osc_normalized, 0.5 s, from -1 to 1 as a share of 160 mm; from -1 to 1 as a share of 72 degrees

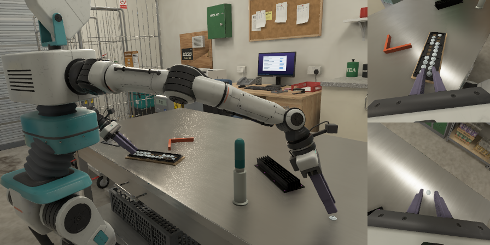R 289 -871 44, 11 -41 -90, -97 -26 0, 36. L 362 -24 32, 37 -60 -71, -85 -52 -1, 21. Base. Camera -490 -983 472, 77 59 -25, 59 -80 -6

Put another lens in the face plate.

[0.012, -0.041, -0.060, 0.000, 0.000, 0.000, 0.44, 0.000, 0.000, 0.000, 0.000, 0.000, 0.000, 0.66, 0.000, 0.000, 0.000]
